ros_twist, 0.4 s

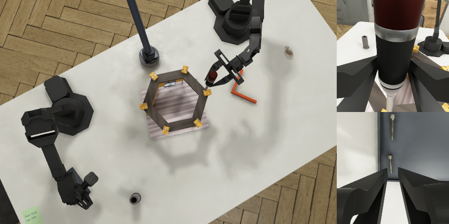R 424 -577 34, -1 0 -100, -96 -27 1, 12. L 320 104 348, 9 -95 -30, -100 -10 0, 30. Camera 515 -192 1414, -16 10 -98, 50 87 0

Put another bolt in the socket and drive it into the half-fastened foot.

right_twist: {linear: {x: -0.002, y: -0.004, z: -0.024}, angular: {x: 0.00, y: 0.00, z: 0.00}}
right_gripper: {position: 0.012}
left_twist: {linear: {x: 0.000, y: 0.008, z: -0.005}, angular: {x: 0.00, y: 0.00, z: 0.00}}
left_gripper: {position: 0.025}
